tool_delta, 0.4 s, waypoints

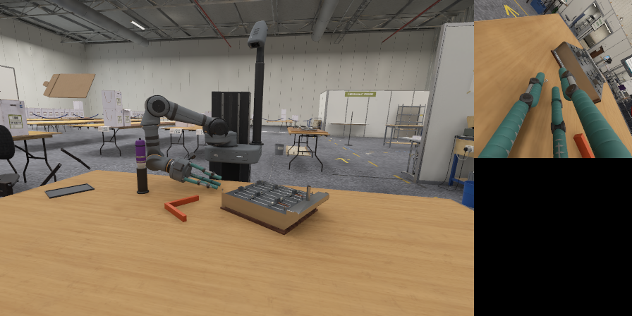R -79 289 924, 95 26 -19, 26 -96 -5, 34. Base. Camera 1086, 0 19 98, 100 -2 0

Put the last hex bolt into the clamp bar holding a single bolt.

R501506507550500500500 B500500500
